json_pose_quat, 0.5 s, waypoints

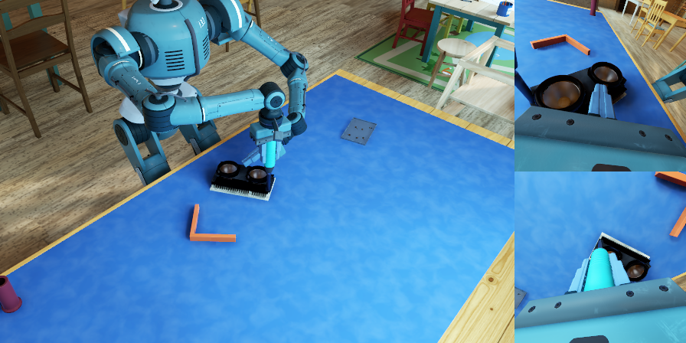R 504 -33 160, 1 -1 -100, -36 -93 0, 34. L 394 -20 67, -24 -88 -40, -97 26 0, 0. Base. Camera 1231 -883 1056, -51 56 -65, 73 68 2
{"right": {"position": [0.504, -0.033, 0.160], "rotation": [0.002, 0.983, -0.184, 0.007], "gripper": 0.034}, "left": {"position": [0.394, -0.020, 0.067], "rotation": [0.434, 0.509, -0.665, 0.332], "gripper": 0.000}, "base": [0.000, 0.000, 0.000]}

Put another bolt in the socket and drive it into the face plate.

{"right": {"position": [0.504, -0.033, 0.184], "rotation": [0.003, 0.982, -0.189, 0.004], "gripper": 0.000}, "left": {"position": [0.393, -0.018, 0.063], "rotation": [0.431, 0.512, -0.667, 0.328]}, "base": [0.000, 0.001, 0.000]}
